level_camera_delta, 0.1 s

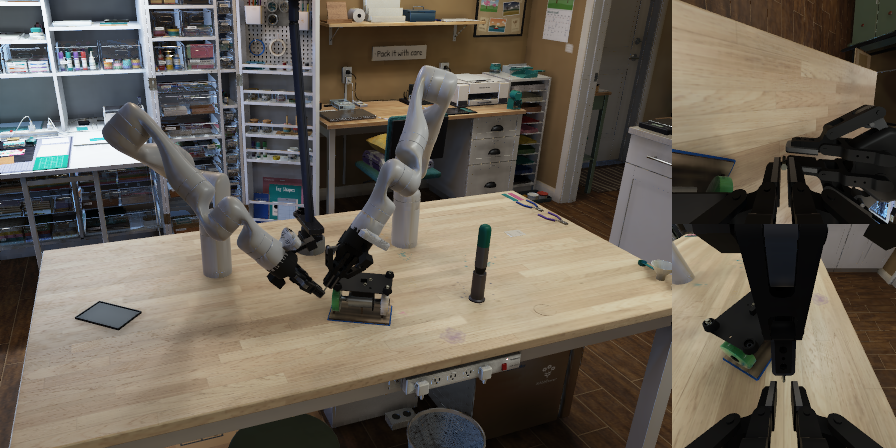R -45 749 1340, 65 72 24, 35 0 -94, 15. L 0 730 1357, -54 82 -21, -77 -58 -29, 7. Camera 891, 0 39 92, 100 -1 0

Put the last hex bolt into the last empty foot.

R475494490497500510500 L507487507503500492493
